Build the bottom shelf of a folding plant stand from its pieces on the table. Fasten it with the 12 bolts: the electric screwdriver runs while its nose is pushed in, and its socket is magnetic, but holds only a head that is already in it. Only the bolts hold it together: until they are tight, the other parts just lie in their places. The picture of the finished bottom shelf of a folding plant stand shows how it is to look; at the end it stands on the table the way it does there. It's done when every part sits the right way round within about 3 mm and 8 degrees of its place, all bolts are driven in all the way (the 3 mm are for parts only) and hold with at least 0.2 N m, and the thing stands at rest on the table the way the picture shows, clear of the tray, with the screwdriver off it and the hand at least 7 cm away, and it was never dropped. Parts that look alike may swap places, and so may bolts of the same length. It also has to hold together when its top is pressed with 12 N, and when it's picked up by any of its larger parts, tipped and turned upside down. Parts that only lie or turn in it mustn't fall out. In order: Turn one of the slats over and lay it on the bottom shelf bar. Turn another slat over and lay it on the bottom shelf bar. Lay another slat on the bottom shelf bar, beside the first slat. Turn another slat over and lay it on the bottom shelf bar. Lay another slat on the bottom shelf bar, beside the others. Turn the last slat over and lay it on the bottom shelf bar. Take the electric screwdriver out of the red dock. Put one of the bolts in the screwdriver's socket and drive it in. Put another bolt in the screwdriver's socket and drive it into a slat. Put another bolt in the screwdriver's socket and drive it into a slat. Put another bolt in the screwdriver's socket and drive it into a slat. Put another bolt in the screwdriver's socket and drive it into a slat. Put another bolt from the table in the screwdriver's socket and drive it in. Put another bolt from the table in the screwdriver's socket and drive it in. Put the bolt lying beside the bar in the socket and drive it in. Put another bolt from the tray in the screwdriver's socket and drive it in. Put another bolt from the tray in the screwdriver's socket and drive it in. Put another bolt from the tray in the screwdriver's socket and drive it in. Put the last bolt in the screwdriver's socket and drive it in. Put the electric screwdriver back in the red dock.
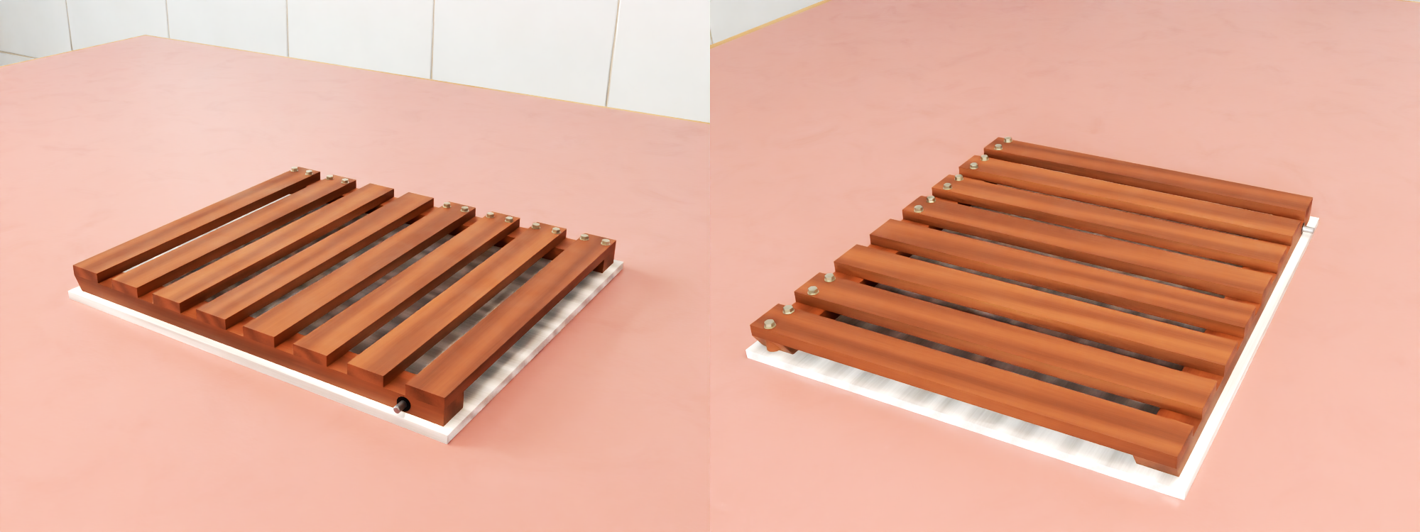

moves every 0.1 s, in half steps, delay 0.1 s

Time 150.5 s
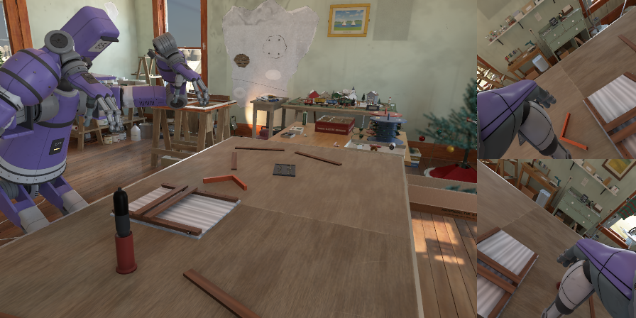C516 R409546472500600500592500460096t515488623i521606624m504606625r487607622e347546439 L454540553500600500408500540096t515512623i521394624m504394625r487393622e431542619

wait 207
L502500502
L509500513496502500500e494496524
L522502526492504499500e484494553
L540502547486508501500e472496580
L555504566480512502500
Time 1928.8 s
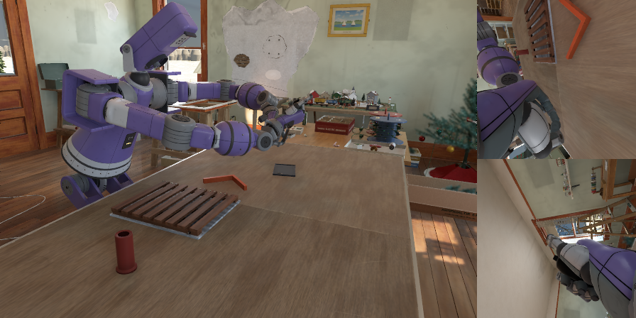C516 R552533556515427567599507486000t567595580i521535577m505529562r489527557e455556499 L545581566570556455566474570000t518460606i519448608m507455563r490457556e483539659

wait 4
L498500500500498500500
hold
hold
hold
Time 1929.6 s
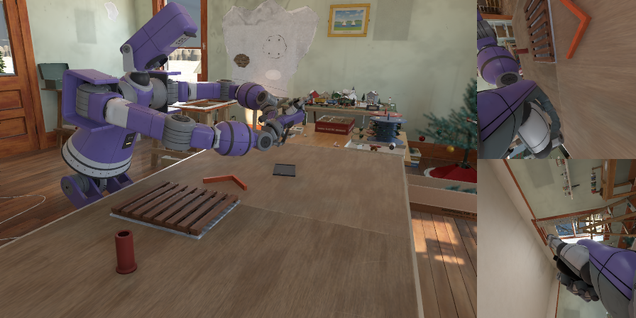C516 R552533556515427567599507486000t567595580i521535577m505529562r489527557e455556499 L545581566570556456566474571000t518460606i519448608m507455563r490457556e483539659

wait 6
L500502500
hold
L498502500
L498502502
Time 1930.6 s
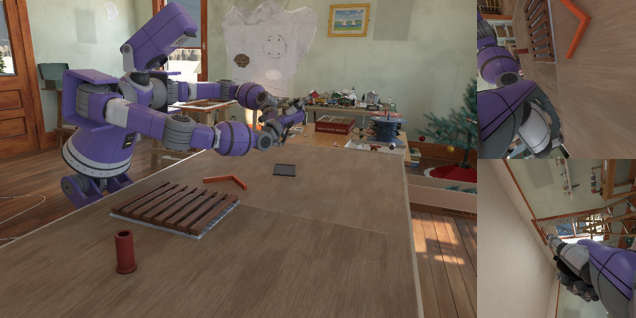C516 R551533556515427567599507486000t567595580i521535577m505529562r489527557e455557499 L545581566570556456566474571000t518460606i519448608m507455563r490457556e483539659

L498502502
hold
hold
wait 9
L498506504
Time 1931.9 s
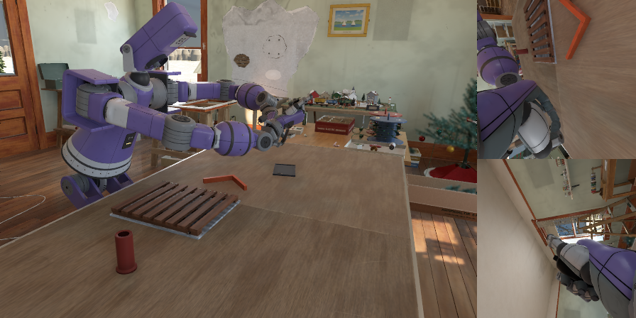C516 R551533556515427567599507486000t567595580i521535577m505529562r489527557e455557499 L545581566570556456566474571000t518460606i519448608m507455563r490457556e483539659

L496510506
L495514508
L495514508500502500500
L486512501500500500500
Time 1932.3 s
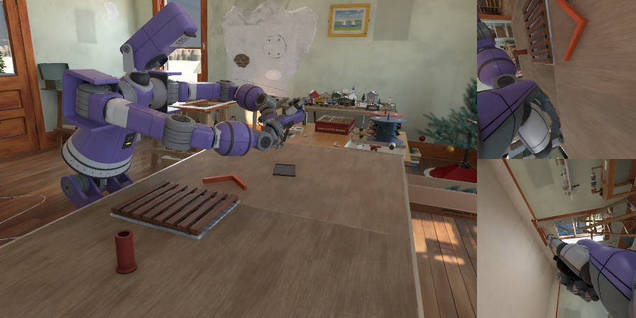C516 R551533556515427567599507486000t567595580i521535577m505529562r489527557e455557499 L544584567570556456566474571000t518460606i519448608m507455563r490457556e482540660

L474506494500498498500
L465504489500496498500e491490509
L463502487500496498500
L463502485500496498500
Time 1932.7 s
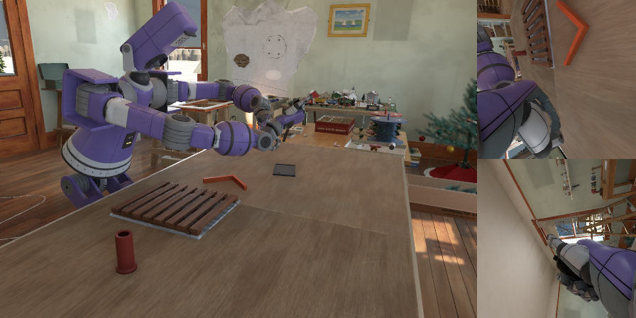C516 R551533556515427567599507486000t567595580i521535577m505529562r489527557e455556499 L538585566571555457564473572000t518460606i519448608m507455563r490457556e480539662

L465504487500496498500
L469502488502496498500
L475502490t502484488
L483502493
